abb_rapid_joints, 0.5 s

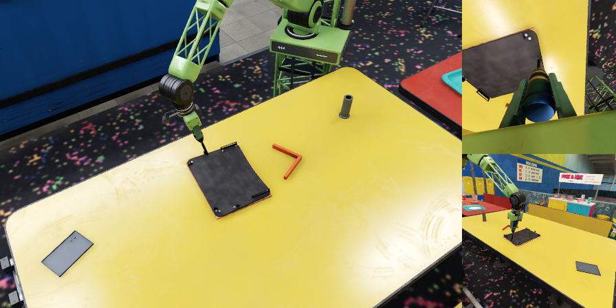R joints 12 50 83 7 59 24, 925 -164 908, -16 15 -97, -66 -75 0, 36. Torso joints 630. Base. Camera 1867 404 1971, -62 -28 -73, -39 92 -3
MoveAbsJ [12.4,49.7,82.9,7.4,58.7,24.3], vmax, fine, tool0;
g_MoveTo 35.6;
Set_torso [630.0];
Set_base [0.0,0.0,0.0];

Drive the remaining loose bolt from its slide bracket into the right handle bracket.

MoveAbsJ [13.4,52.4,77.7,9.1,65.8,22.9], vmax, fine, tool0;
g_MoveTo 25.8;
